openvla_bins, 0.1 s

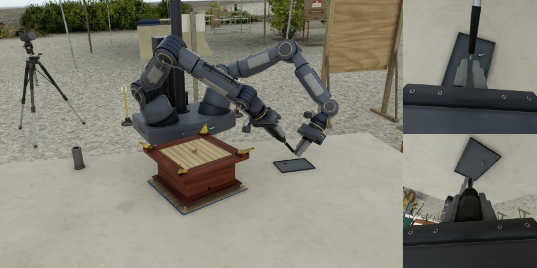R 300 -1 1315, 63 59 50, -62 -1 79, 31. L 401 78 1390, -57 82 6, -39 -33 86, 8. Base. Camera 659, -3 -93 -37

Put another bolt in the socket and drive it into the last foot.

117 121 124 127 127 130 50 128 128 129 126 133 126 21 128 128 128
